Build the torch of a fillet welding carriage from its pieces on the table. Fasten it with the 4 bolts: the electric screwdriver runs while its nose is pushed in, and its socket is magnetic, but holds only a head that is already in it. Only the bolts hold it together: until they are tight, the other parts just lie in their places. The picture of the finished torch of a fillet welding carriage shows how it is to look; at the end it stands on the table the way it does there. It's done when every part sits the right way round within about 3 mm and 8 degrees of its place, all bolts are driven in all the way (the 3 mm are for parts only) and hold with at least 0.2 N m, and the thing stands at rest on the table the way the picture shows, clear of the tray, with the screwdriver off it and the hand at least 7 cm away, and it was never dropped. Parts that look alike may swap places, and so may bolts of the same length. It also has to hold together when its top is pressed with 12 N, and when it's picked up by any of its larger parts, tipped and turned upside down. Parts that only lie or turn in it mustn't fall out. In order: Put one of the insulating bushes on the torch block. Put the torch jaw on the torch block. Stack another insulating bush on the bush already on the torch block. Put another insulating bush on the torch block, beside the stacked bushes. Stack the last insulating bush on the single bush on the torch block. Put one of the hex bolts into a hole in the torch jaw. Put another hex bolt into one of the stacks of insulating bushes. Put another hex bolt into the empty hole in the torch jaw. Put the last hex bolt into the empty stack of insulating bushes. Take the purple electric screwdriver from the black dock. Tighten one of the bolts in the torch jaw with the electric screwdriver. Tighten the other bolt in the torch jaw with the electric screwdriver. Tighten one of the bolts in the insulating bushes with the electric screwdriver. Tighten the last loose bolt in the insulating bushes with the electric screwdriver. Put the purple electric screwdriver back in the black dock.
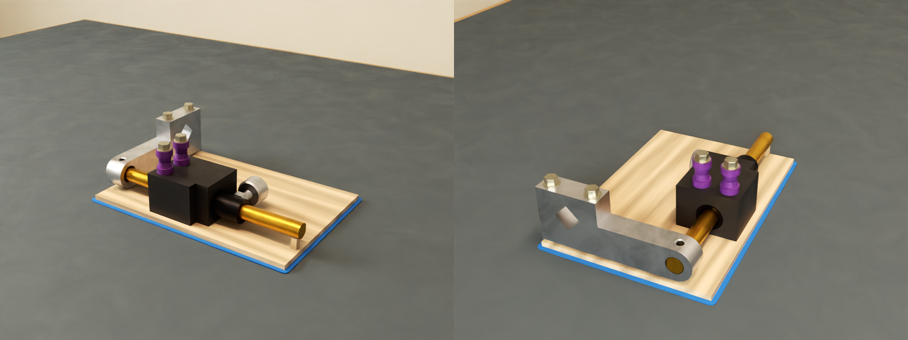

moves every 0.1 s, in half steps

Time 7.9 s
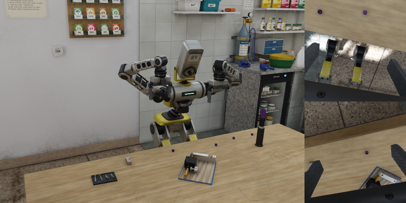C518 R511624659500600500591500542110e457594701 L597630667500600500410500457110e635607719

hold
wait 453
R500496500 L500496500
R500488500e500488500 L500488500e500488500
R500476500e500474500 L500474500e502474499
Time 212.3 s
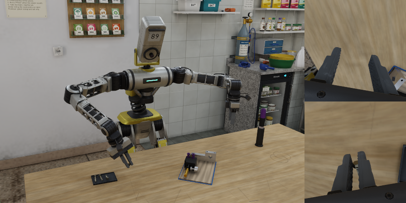C518 R476679563547588505425543449011e400604603 L614653642501600502492502400046e616610712

R589462534496486436500e482522514
R587460535496488436500
R585460535494490437500
R583458534491490435500
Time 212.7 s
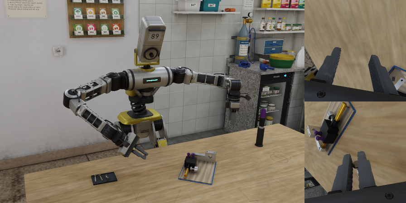C518 R495670570582557507457569441011e397610606 L614653642501600502492502400046e616610712

R581456530490492438500
R581460530488496443500
R587468533482500453500
R590478531477504468500
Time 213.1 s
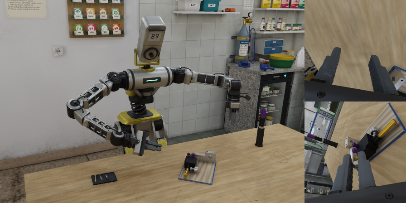C518 R514662577597523505487572432011e400624608 L614653642501600502492502400046e616610712

R595488532473508482500
R599496531470510493500
R601500532466514500500
R601500532465516503500
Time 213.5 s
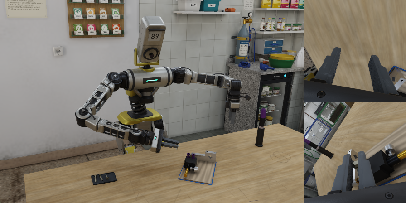C518 R536662584598518492483555418011e412634606 L614653642501600502492502400046e616610712

R600500535466514505500
R600500535466514505500e590518479
R599500533466516505500
R597504531466516505500
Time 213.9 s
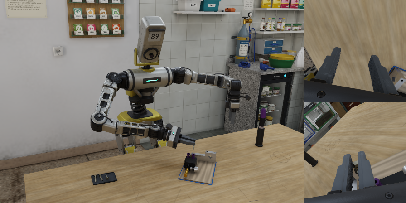C518 R558662591596517476472532410011e431639601 L614653642501600502492502400046e616611712

R596502529466516505500
R598500529466516507500
R589502528470514506500
R573510524476510504500
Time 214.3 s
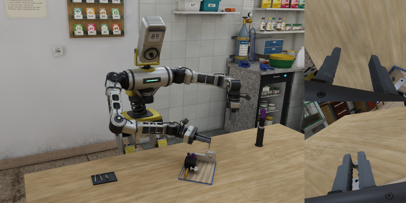C518 R578662597592513463461509408011e455643604 L614653642501600502492502400046e616610712

R552518517482508504500
R530522509488506502500
R515522506
R505516503498500501500
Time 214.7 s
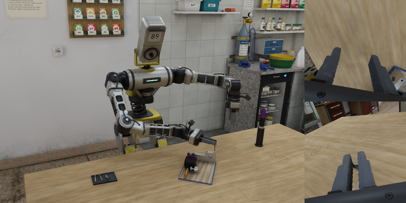C518 R584666599590511458458502409011e464646610 L614653642501600502492502400046e616611712

R500510500
R500506500
hold
hold
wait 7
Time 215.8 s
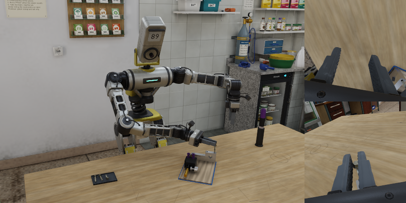C518 R584667599590512459458501409011e464647610 L614653642501600502492502400046e616611712

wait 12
R500502500
R500504500
R501506502
hold
